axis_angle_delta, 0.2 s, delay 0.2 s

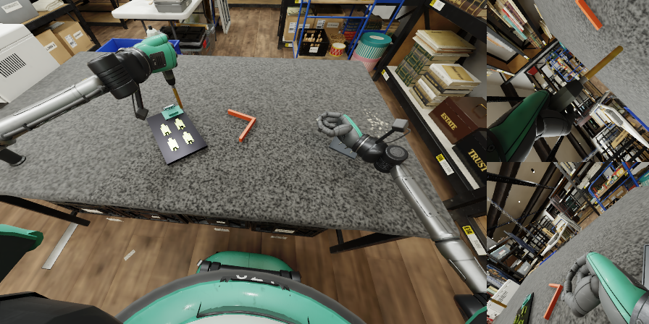R 565 -173 126, 17 98 -11, 99 -17 -1, 0, tips 18 41 106, 19 53 107, 7 45 63, -10 43 56, -22 41 51. L 637 313 289, 82 56 -7, -55 82 17, 0, tips 35 -64 103, 20 -39 66, 6 -38 67, -9 -33 63, -21 -31 61. Base. Camera 137 8 509, 55 7 -83, 10 -99 -1

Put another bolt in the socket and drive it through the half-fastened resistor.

right position: -1.2 8.4 2.7; rotation: 0.94 -0.22 0.25 20.1; thumb: 0.1 0.4 -0.1; index: 0.0 -0.4 -0.2; middle: 0.0 0.0 0.0; ring: 0.0 0.0 0.1; little: 0.1 0.0 0.0
left position: -0.8 -9.6 3.9; rotation: -0.03 0.00 -1.00 9.6; thumb: -0.1 -0.1 -0.1; index: 0.1 -0.8 -0.9; middle: -0.1 -0.7 -0.8; ring: -0.1 -0.8 -1.0; little: -0.1 -0.8 -1.3
base: 0.0 0.0 0.0
